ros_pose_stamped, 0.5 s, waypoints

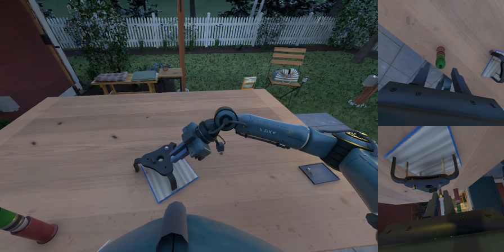R 388 19 129, -9 74 -67, -98 -18 -7, 13. L 242 406 239, 0 0 -100, 48 -88 0, 52. Base. Head -5 41. Camera 113 -7 502, 75 -6 -66, -8 -100 0
right_pose: {position: {x: 0.3876, y: 0.0191, z: 0.1292}, orientation: {x: -0.709, y: 0.575, z: 0.292, w: 0.285}}
right_gripper: {position: 0.0134}
left_pose: {position: {x: 0.2422, y: 0.4059, z: 0.2389}, orientation: {x: -0.968, y: -0.249, z: 0.000, w: 0.002}}
left_gripper: {position: 0.0524}
base: {forward: 0.0000, left: 0.0000, turn_left: 0.000}
head: {pan: -0.083, tilt: 0.717}

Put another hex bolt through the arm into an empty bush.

right_pose: {position: {x: 0.3853, y: 0.0392, z: 0.1271}, orientation: {x: -0.709, y: 0.576, z: 0.292, w: 0.285}}
right_gripper: {position: 0.0000}
base: {forward: 0.0000, left: 0.0001, turn_left: 0.000}
